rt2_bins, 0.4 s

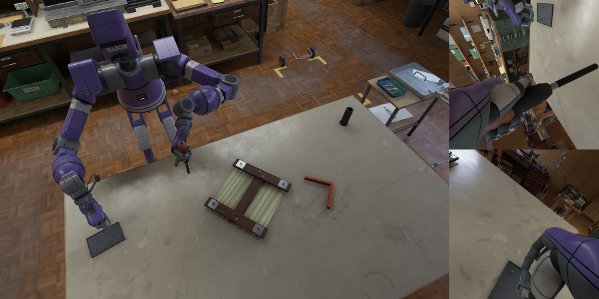R 627 -282 87, 2 5 -100, 97 23 3, 0, tips 18 39 106, 20 52 108, 7 45 64, -10 42 57. L 635 123 311, 85 32 -41, -31 95 10, 0, tips 65 -96 79, 22 -33 77, 6 -29 71, -11 -29 68. Base. Camera 1222 73 1119, -58 18 -79, 36 93 -5

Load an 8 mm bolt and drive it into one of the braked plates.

0 118 154 154 117 121 184 254 128 128 128 128 128 127 128 128 128 128 128 128 135 112 127 118 142 114 255 128 128 128 128 128 128 128 128 128 128 128 128 128 128 128
